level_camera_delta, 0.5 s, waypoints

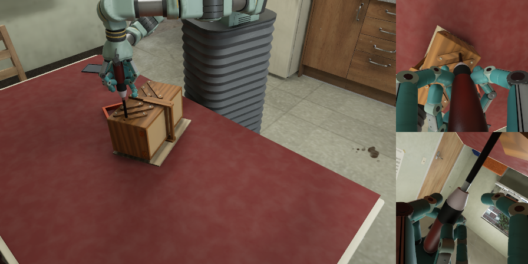R -245 537 949, 32 11 -94, 95 0 32, 69, tips 0 -43 147, 37 21 146, -37 21 146. L -257 519 941, -5 100 -2, -78 -6 -63, 27, tips 0 23 132, 18 -10 131, -18 -9 132. Base. Camera 835, 0 61 79, 100 1 0

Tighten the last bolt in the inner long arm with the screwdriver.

R489487528500500501501t500499500i500500500m500500500 L500493500500500500485t501484489i482516484m514507491 B500500499
